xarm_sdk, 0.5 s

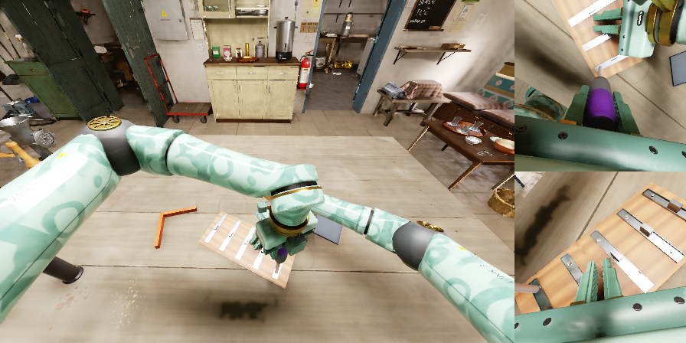R 415 14 784, -42 58 -70, 81 58 0, 10. L 336 -50 933, 0 0 -100, 43 -90 0, 33. Base. Camera 164 1 1339, 73 2 -68, 2 -100 0
right.set_servo_cartesian([414.6, 14.2, 783.7, -179.7, -45.4, 125.6])
right.set_gripper_position(76)
left.set_servo_cartesian([335.6, -50.5, 933.4, 179.9, 0.3, 25.6])
left.set_gripper_position(259)
base.move(0.0, 0.0, 0.0)

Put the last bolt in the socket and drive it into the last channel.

right.set_servo_cartesian([414.8, 15.2, 777.4, -179.8, -45.0, 125.5])
right.set_gripper_position(77)
left.set_servo_cartesian([336.9, -49.5, 926.1, 179.9, 0.4, 25.6])
left.set_gripper_position(181)
base.move(0.0, -0.1, 0.0)
